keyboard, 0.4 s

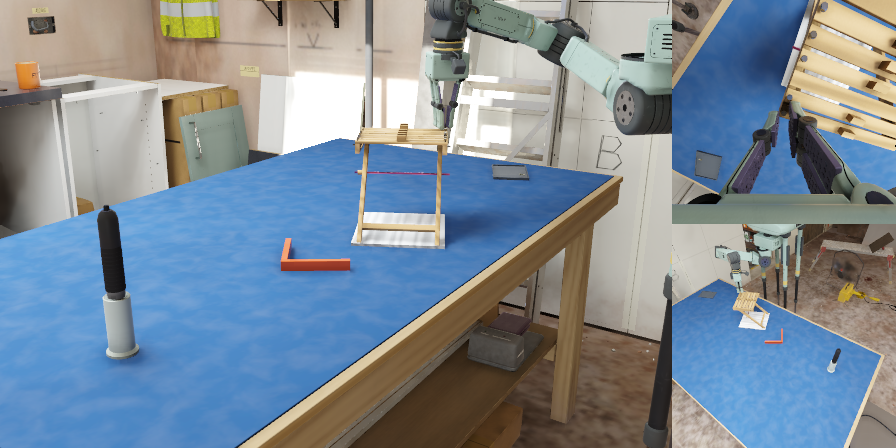R 237 303 1632, -1 100 2, -98 -1 -19, 12. Base. Camera 529, 0 32 95, 100 1 0

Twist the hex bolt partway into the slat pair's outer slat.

> q4 x12
